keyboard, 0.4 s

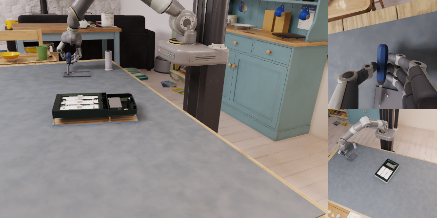R -546 420 1798, -26 93 26, 94 18 30, 21, tips 0 -24 176, 30 20 178, 0 20 178, -30 20 177. Base. Camera 490, 2 37 93, 100 -5 0

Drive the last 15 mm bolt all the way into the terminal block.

> d3 s14 x15
